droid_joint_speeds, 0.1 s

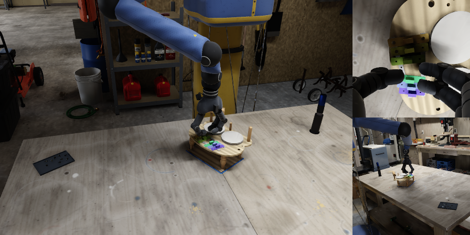R joints 65 53 -93 104 -70 -20 32, 641 -335 130, 0 0 -100, -28 96 0, 21, tips 0 -23 158, 15 21 160, -15 21 160. Torso joints 946. Base. Camera 1607 -701 793, -84 20 -50, 23 97 0

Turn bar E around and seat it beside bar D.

[-0.10, -0.04, 0.05, -0.13, -0.03, -0.06, 0.68, 0.86, 0.000, 0.000, 0.000, 0.000, 0.000, 0.000, 0.000, 0.000, 0.000, 0.000, 0.000, 0.000, 0.00]
